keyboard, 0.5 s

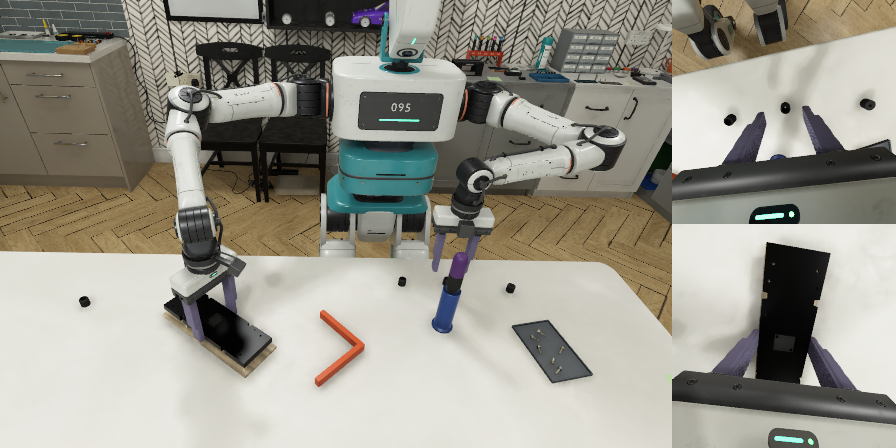R -237 685 580, 0 100 0, -58 0 -81, 80. L 310 656 750, 0 100 0, 100 0 -4, 62. Base. Camera 718, 2 58 81, 100 -4 0

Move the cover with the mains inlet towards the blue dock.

R> d12 r40 w9 q2 x10
